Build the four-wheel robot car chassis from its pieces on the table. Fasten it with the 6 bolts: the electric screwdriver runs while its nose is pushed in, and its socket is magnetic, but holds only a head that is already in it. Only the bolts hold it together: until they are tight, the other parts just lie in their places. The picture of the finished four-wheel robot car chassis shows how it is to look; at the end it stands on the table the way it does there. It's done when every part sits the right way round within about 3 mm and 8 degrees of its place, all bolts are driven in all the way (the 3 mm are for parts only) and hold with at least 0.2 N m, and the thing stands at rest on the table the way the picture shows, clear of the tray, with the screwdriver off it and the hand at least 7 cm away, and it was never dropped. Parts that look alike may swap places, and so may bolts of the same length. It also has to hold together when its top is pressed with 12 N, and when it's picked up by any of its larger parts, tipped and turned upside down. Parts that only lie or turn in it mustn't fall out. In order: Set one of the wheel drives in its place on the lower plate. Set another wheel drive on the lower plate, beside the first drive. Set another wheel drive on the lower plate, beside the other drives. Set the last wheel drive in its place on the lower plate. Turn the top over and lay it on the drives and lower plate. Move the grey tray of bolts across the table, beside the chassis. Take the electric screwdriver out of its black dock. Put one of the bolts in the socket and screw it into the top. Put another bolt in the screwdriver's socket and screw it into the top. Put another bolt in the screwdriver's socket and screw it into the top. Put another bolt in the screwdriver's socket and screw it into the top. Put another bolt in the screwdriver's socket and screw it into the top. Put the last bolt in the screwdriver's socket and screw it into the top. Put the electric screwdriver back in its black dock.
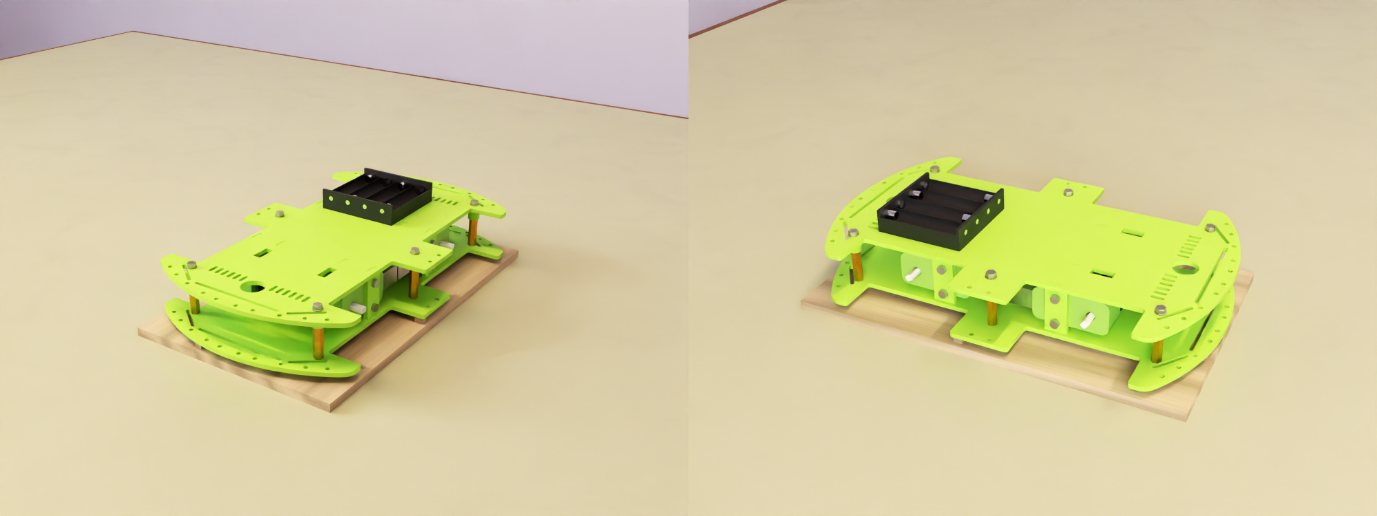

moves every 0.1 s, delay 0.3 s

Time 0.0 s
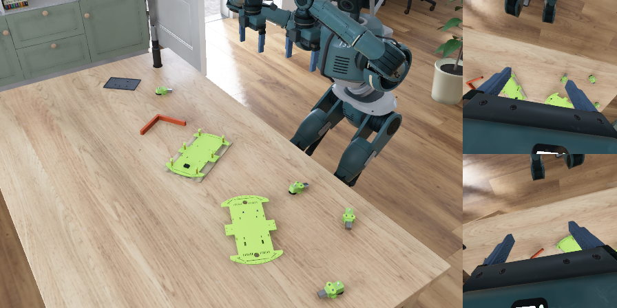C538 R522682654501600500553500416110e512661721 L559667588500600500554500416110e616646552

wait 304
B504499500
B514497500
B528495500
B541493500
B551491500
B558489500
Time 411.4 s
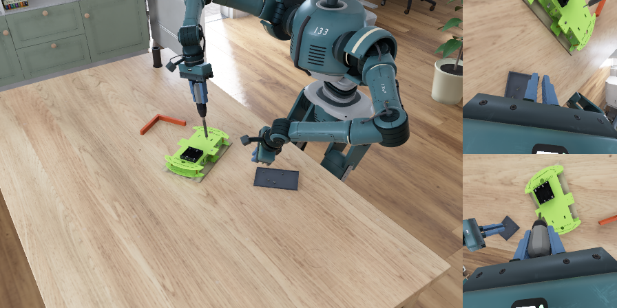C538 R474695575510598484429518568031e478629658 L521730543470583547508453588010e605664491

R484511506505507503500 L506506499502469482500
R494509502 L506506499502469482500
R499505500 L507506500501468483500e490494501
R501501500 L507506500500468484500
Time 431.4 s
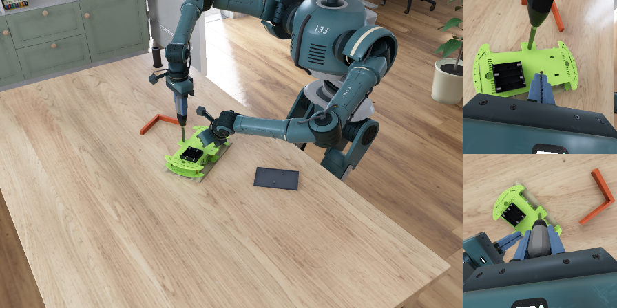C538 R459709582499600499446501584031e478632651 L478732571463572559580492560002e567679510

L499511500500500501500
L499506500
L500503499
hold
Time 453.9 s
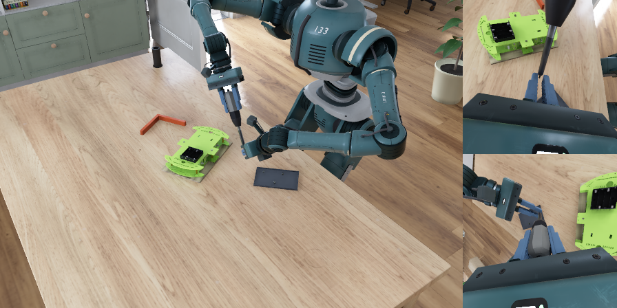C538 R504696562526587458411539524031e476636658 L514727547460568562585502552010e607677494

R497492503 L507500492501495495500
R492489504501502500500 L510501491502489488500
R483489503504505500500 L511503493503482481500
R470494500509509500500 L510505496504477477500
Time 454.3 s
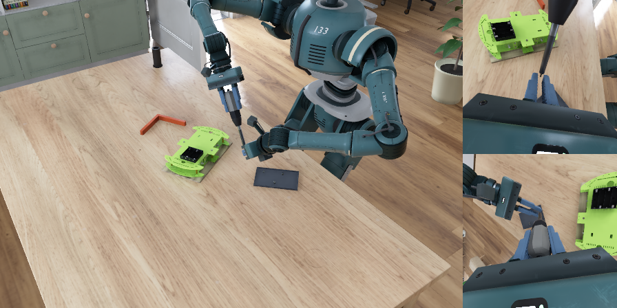C538 R504696563527586458411539523031e476636658 L514726546460568562584500554010e607677493

R458500496512513501500 L510507497504474476500
R450504494515516502500 L510508498504472475500
R450504494515517503500 L510508499503471476500e495491498
R457502494512515503500 L510507499502470477500
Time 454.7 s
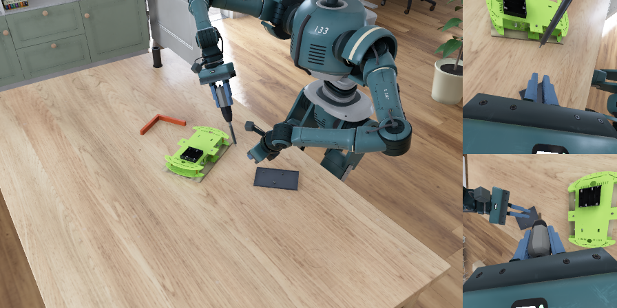C538 R495693563523590464414536535031e476634658 L519728543465576554563476574010e609673492

R465501495509512503500 L510507499502469478500
R469501497508511503500 L510508499501469479500
R467502497509512504500 L509507498500469481500
R459504495511515505500 L509507499500468482500
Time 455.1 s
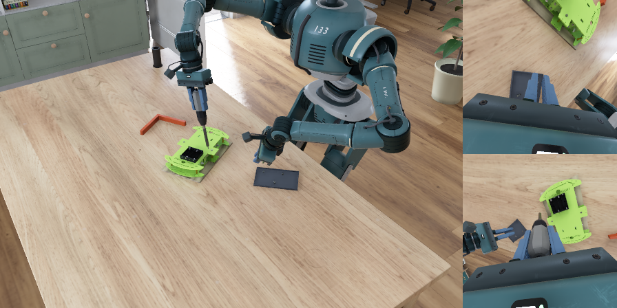C538 R475694561514597478424525560031e478632648 L523731543472586543515460590010e607670492

R456505493511516506500 L509506499499468483500
R461508493509514505500 L510506498498467484500
R470510496507511505500 L510506498498466485500e491498501
R484510498504506503500 L510507499497465486500
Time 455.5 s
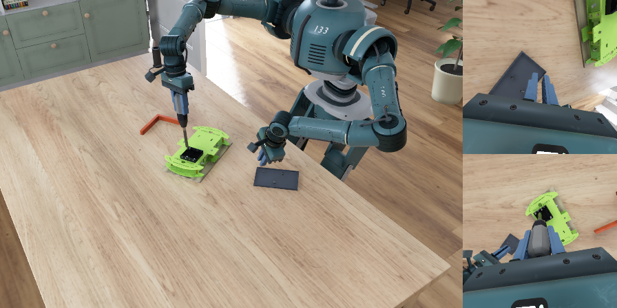C538 R460696560506599491436511576031e482633637 L527734542479593532463463585010e605669492

R495508500 L509506499496465487500
R499505500 L510507499495464487500
R500501500 L510506499494464489500
L509506498494465491500
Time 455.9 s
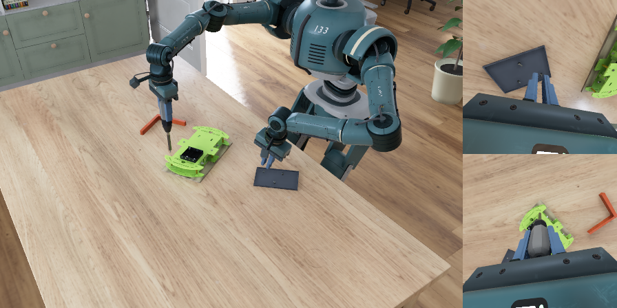C538 R449700558500600499447501585031e487640623 L531737541487597519420479556010e601669492

L509508499494467492500
L507513499494474494500e490505503
L506516500496482496500
L503515499498491498500
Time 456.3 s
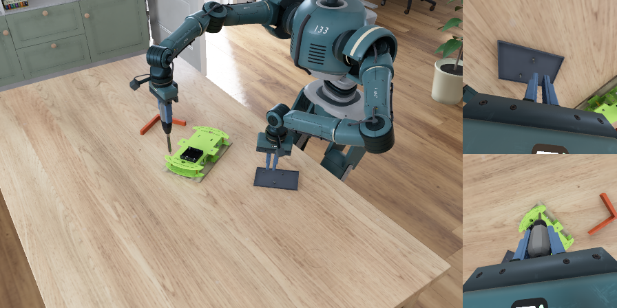C538 R449701558500600499447501585031e487641623 L535740541496600506401495509010e597672493

L501512499
L500506500
hold
hold
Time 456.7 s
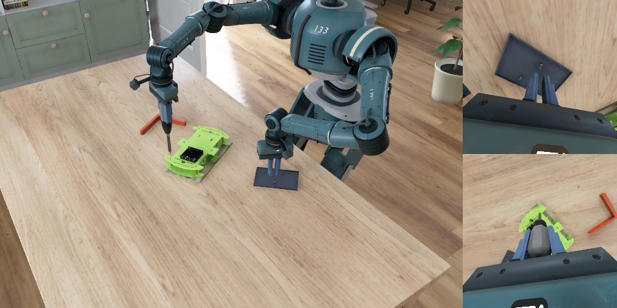C538 R449701558500600499447501585031e487641623 L537746541500600500401500487010e594674495

hold
hold
hold
hold
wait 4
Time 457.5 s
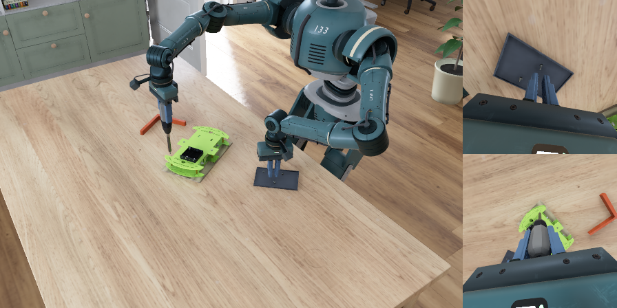C538 R449701558500600499447501585031e487641623 L537747541500600500401500487010e594675495

hold
hold
hold
hold
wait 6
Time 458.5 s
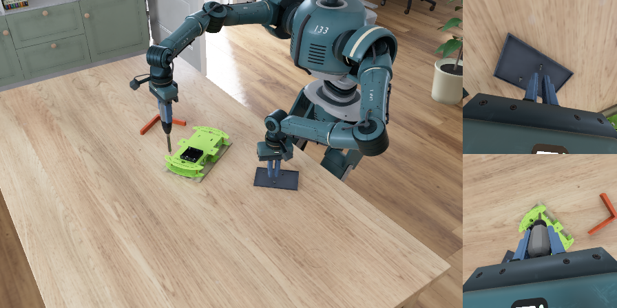C538 R449701558500600499447501584031e487641623 L537747541500600500401500487010e594675495

hold
hold
hold
hold
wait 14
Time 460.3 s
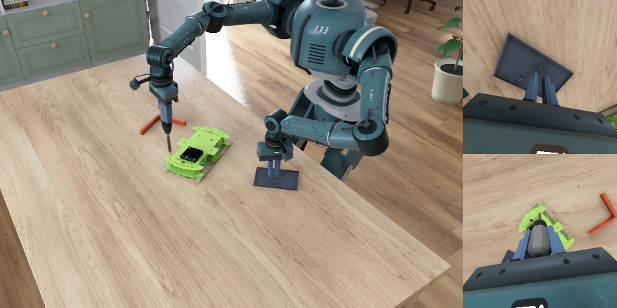C538 R449701558500600499447501585031e487641623 L537747541500600500401500487010e594675495

hold
hold
hold
hold
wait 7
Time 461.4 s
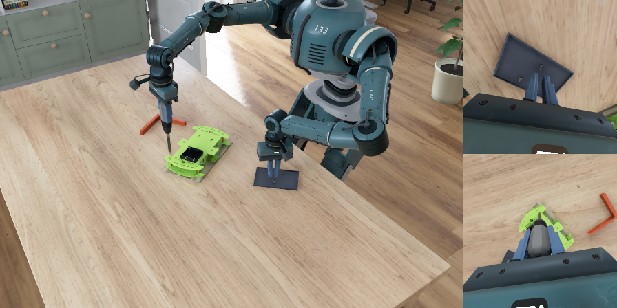C538 R449701558500600499447501584031e487641623 L537747541500600500401500487010e594675495

hold
hold
hold
hold
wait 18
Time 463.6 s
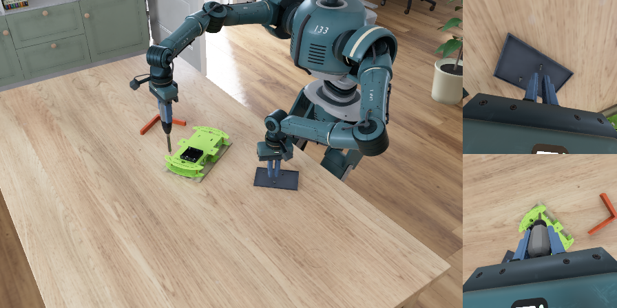C538 R449701558500600499447501584031e487641623 L537747541500600500401500487010e594675495

hold
hold
hold
hold
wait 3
